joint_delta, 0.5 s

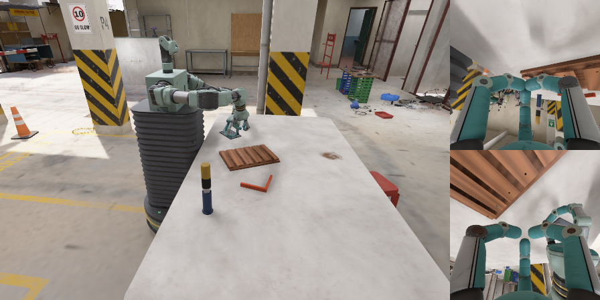R joints 98 35 -102 107 -107 74 98, 503 -84 141, 10 29 -95, -67 72 15, 13, tips 0 -15 132, 12 7 132, -13 7 133. L joints 64 24 -76 102 -109 78 68, 409 -57 67, -24 -59 -77, 88 21 -43, 0, tips 0 8 131, 7 -3 131, -7 -4 131. Torso joints 308. Base. Camera 585 -1430 702, -13 88 -47, 99 14 0

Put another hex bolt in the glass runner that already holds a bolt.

R428635574717423370658501t500501500i500500500m500501500 L430488591447522495900501t500499499i497501498m503501498 B500500500
